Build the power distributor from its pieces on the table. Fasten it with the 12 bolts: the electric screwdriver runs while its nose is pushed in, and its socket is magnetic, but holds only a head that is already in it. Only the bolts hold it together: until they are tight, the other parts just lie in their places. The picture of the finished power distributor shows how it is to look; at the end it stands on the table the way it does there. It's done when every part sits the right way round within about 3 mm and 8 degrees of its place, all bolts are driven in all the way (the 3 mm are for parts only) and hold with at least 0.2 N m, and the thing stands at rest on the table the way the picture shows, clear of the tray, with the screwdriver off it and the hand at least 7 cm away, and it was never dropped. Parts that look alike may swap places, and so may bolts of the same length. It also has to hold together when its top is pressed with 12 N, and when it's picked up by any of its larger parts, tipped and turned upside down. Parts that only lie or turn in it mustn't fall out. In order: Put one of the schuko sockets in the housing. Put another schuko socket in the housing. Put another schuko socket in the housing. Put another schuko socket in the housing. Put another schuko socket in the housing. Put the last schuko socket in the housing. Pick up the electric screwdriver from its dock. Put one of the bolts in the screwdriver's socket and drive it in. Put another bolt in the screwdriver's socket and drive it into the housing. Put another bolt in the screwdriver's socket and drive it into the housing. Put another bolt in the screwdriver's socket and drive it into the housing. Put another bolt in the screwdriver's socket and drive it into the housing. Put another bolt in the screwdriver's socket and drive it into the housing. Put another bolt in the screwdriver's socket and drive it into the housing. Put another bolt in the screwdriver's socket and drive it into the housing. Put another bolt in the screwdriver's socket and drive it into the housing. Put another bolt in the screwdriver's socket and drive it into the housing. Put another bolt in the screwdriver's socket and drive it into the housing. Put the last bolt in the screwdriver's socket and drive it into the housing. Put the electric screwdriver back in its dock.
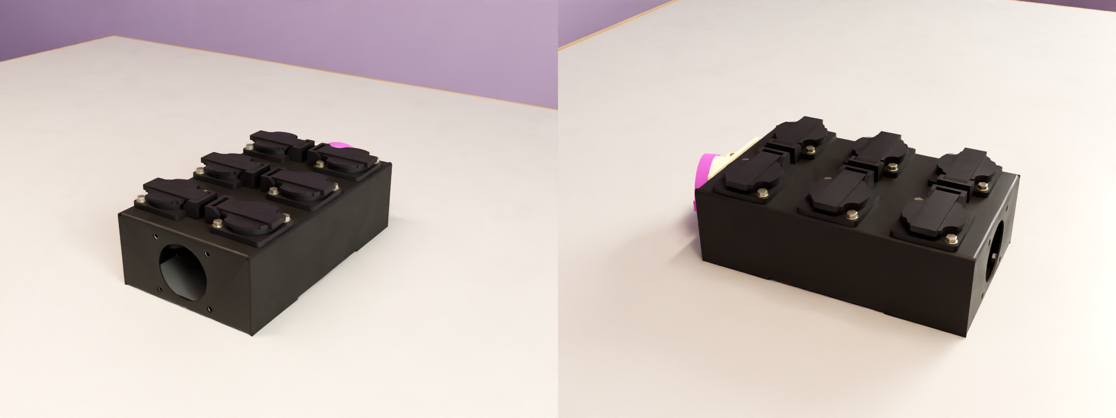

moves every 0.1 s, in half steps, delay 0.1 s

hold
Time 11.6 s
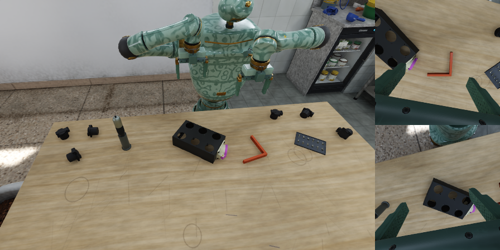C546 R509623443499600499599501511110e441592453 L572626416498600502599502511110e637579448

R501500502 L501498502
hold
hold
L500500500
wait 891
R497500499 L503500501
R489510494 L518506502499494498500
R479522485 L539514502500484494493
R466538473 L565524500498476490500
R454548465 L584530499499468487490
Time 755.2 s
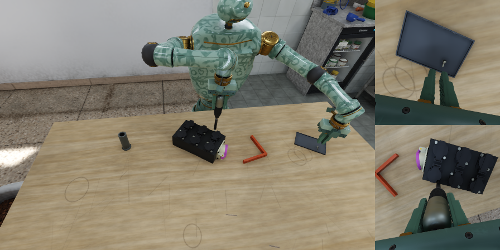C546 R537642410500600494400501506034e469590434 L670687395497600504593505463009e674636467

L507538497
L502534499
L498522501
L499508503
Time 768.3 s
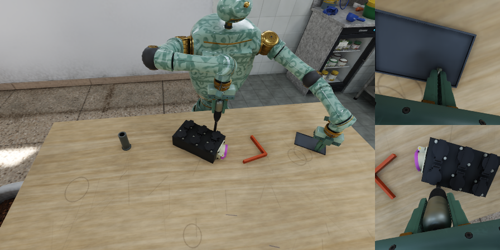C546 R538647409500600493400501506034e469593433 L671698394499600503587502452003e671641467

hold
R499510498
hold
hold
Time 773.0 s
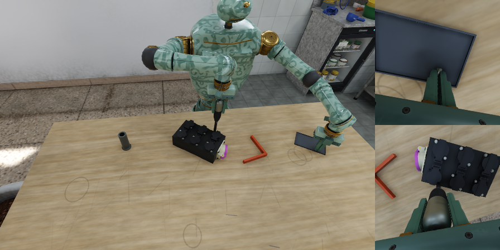C546 R537647409501600494400501506034e469593433 L671698394499600503587502452003e671641467

R502496499 L500474500
R500482500 L483452505501488508500
R500470500 L459440512503474518500
R500444500 L434452518505458530500
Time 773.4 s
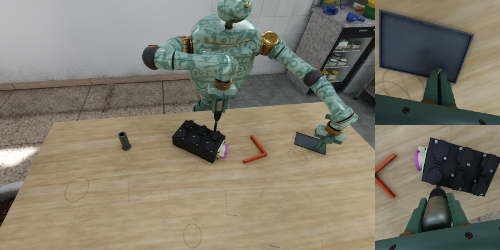C546 R538645409500600494400501506034e469591434 L669692394496600503590505457003e674638468

R503426503 L414474523509444539500
R527438509 L404486525509436546500
R559464513 L403488526509434546500
R579488516498500501500 L403488526515436548500
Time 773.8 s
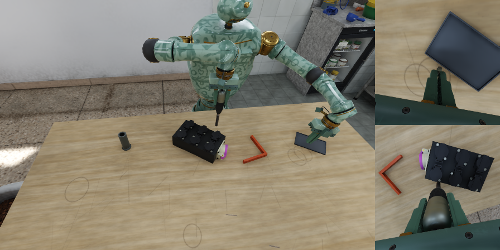C546 R543633410500600494400501506034e475584434 L649686399464593499593536502003e678639473

R584498516 L401488526521440548500
R582504517 L401486526528442549500
R578504517 L401484526533446551500
R561502513 L403484526536450553500
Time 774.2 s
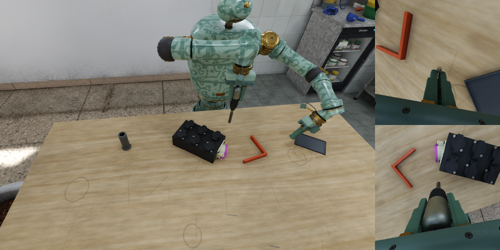C546 R561633414500600493400500506034e491584432 L628684405436577494566559547003e680642479

R542500509 L404484525538450552500e497532529
R522500506e520510496 L408484523539454549500
R508498503 L412482522538460547500
L418484522540468547500
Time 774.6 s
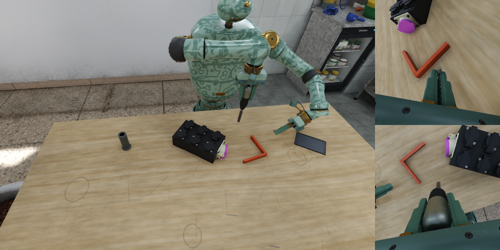C546 R567633415500600493400501506034e497585431 L611681409418556488529559576003e679649484

L421482523544476545500
L423484524543480543500
L425484521543482543500
L430484519543482543500
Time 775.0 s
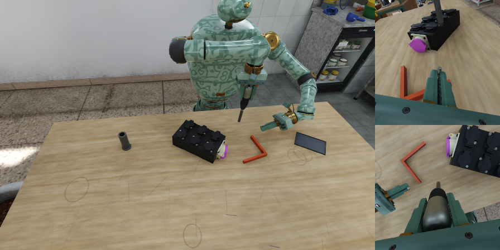C546 R567633415500600493400501506034e497585431 L595678414406532485498536593003e676656486

L432484518542484541500
L434486513535486534500
L438490507525490525500
L442494501514494514500
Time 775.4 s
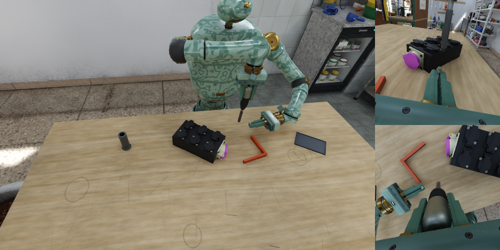C546 R567633415500600493400501506034e497585431 L580675417402510481481506598003e670663487

L447496497507496508500
L455496496
L466498496
L480500497
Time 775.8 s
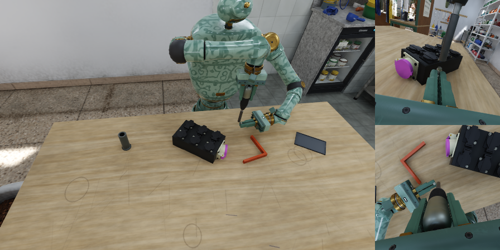C546 R567633415500600493400501506034e497585431 L569675416402506479479500598003e665666484

hold
hold
L501498502
hold
hold
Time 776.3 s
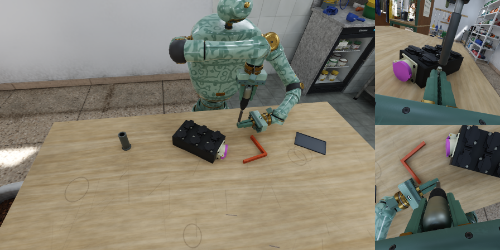C546 R567634415500600493400501506034e497585431 L568675416402506479479500598003e665666483

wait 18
R500498500
R500502500
R499506498
R499508498
R500510500
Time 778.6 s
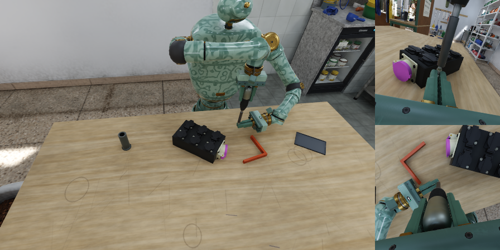C546 R567635414500600493400501506034e497586431 L568675416402506479479500598003e665666483

R501510502
R501508502
R499508503
hold
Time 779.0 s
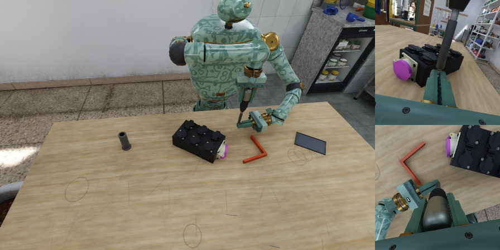C546 R567637414500600493400501506034e497587430 L568676416402507479479500598003e665666483

R498504501
R500506500
hold
hold
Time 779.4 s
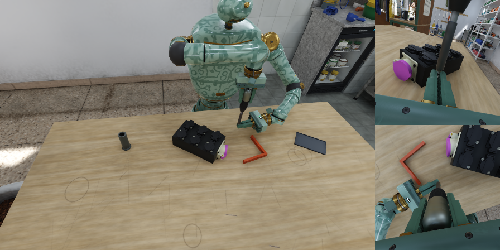C546 R567637414501600493400501506034e497587430 L568675416402506479479500598003e665666483

R499506503
hold
R498506501
hold
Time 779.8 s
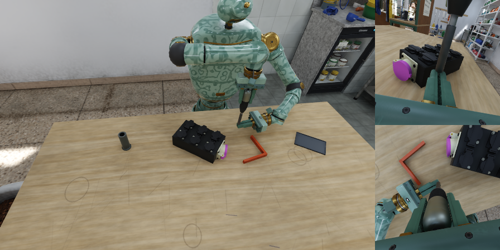C546 R567638414501600493400501506034e497588430 L568675416402506479479500598002e665666483

R498506501
hold
R501506502
hold
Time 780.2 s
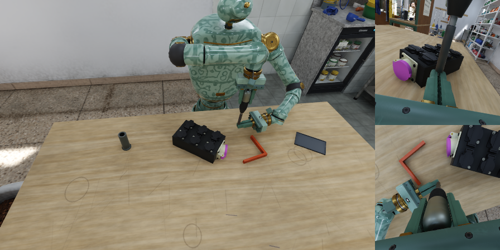C546 R567638414501600493400501506034e497588430 L568675416402506479479500598003e665666483

R499506503 L500494500499500503506
R498506501
R498506501500502500500
hold
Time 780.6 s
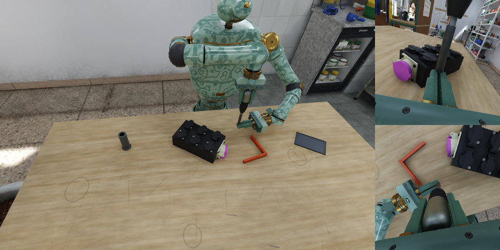C546 R567638414501600493400501506034e496588430 L568675415402506479479500598003e665666483

L499494503
hold
hold
hold
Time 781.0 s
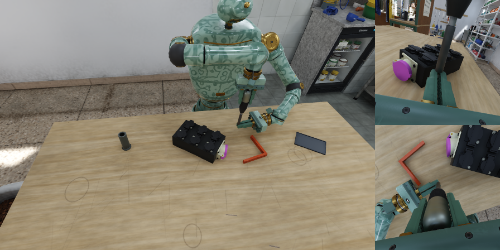C546 R567638414501600492400501506034e496588430 L568675416402506479479500598004e664667483

hold
hold
hold
Re500480506
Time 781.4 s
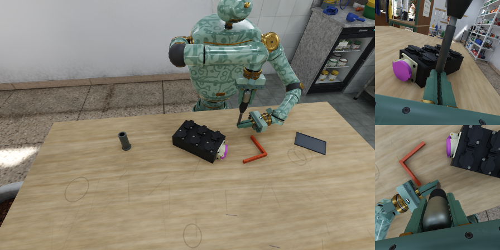C546 R567638414501600493400501506034e496588430 L568675416402506479479500598004e665666483

hold
hold
hold
hold
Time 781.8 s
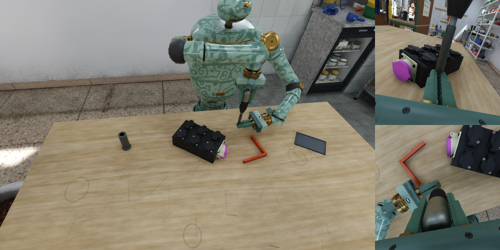C546 R567638414501600493400502506034e496585431 L568675416402506479479500598003e664666483

hold
hold
R499508503
hold
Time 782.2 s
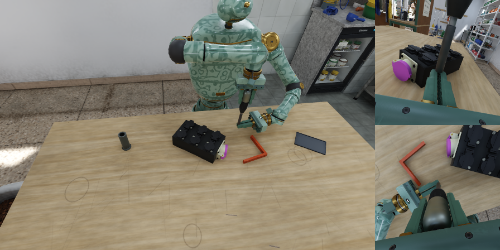C546 R567639414501600492400502506034e496585431 L568675416402506479479500598004e664666483

R499506503
hold
hold
L500496500500500500500
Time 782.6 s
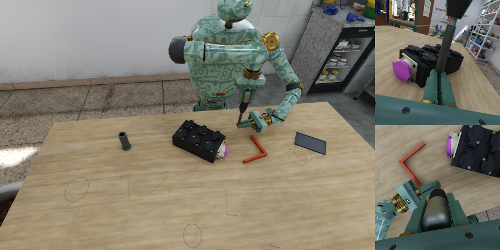C546 R567639414501600492400501506034e496585431 L568675416402506479479500598004e664666483

hold
L500494500
hold
hold
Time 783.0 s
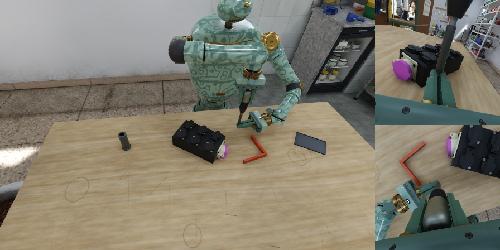C546 R567639414501600492400502506034e496585431 L568675415402506479479500598004e664666483

hold
hold
hold
hold
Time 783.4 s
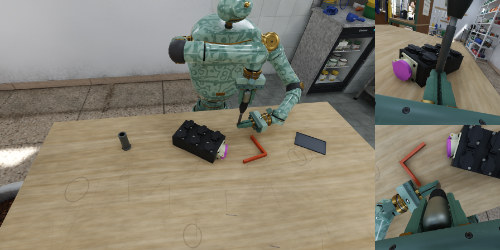C546 R567638414501600492400501506034e496585431 L568675415402506479479500598004e664666483

hold
hold
hold
hold
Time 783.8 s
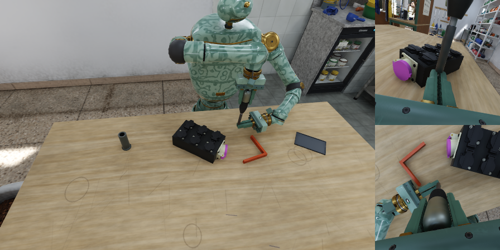C546 R567638414501600492400501506034e496585431 L568675415402506479479500598003e664666483

hold
L499494503499498503515
L499494503499498503512
L501494502501500502500
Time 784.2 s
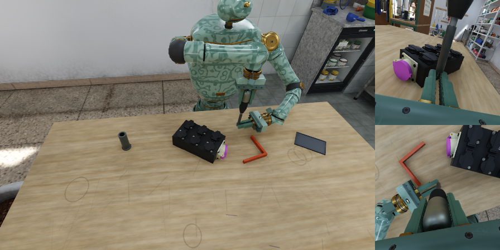C546 R566639414499600493400500506034e497585431 L568675416403506478478501598016e665666483

hold
L501502502
L517504504
R498494501 L536502509
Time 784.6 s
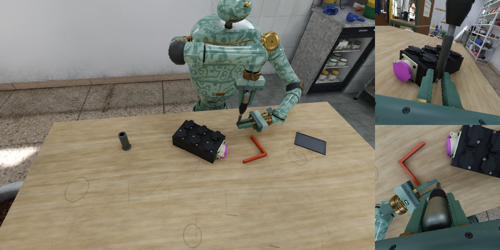C546 R567640414501600492400502507034e496586431 L569675416402506479479500598016e665666484

R490482495 L557488514
R475474486 L564470516
R452480472 L556442512
R431492456 L545420510
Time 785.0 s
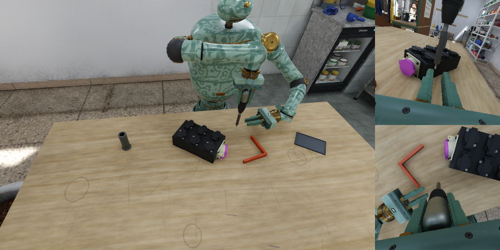C546 R562637411501600493400501506034e492584431 L581668418403506478478500598016e674660489

R421496452 L538410509
R421494454 L535410508e529460508
R432496458 L532416509
R443502464 L527426509
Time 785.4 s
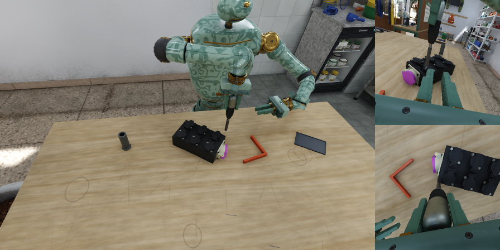C546 R546636400501600493400501506034e480585433 L589650420403506478478500598016e681651491

R463514478 L521444505
R483520490 L512462504
R495520498 L505480502
R498516501
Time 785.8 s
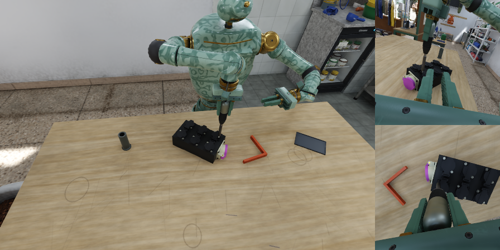C546 R541640397501600492400501506034e476587433 L592641420403506478478500598016e683646492

hold
R501500502
L501500502
hold
hold
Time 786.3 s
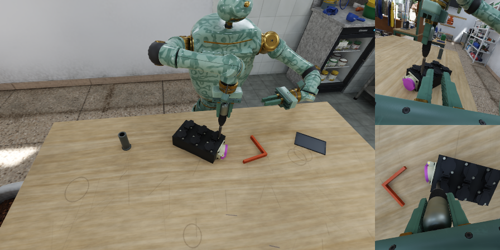C546 R541642397501600493400501506034e476588433 L592641420402506479478500598016e683646492

hold
hold
hold
hold
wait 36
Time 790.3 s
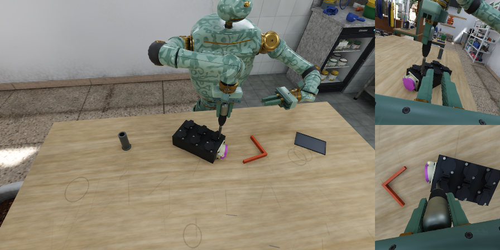C546 R541642397501600493400501506034e476588433 L592641420402506479478500598016e683646492

R499500498
R500502496
R499506498
R501508502
